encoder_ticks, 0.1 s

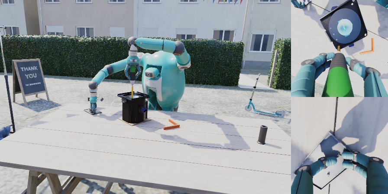R joints 65 47 -68 64 78 -74 -10, 542 -287 7, 0 0 -100, 77 64 0, 10, tips 0 -14 130, 12 13 131, -12 13 130. L joints 110 48 -81 81 108 -94 16, 498 111 353, 1 1 -100, -76 64 0, 26, tips 0 22 144, 12 -19 146, -12 -23 145. Torso joints 488. Base. Camera 1514 1061 587, -75 -61 -26, -64 77 3
2784,2580,1273,2776,2940,1211,1932,10,0,-14,130,12,13,131,-12,13,130,3301,2597,1132,2972,3282,976,2234,26,0,22,144,12,-19,146,-12,-23,145,488,0,0,2048

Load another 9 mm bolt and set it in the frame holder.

2781,2573,1272,2767,2938,1215,1924,10,0,-15,130,12,13,131,-12,13,130,3300,2597,1132,2977,3282,978,2237,11,0,3,137,12,-11,143,-12,-2,137,488,0,0,2048
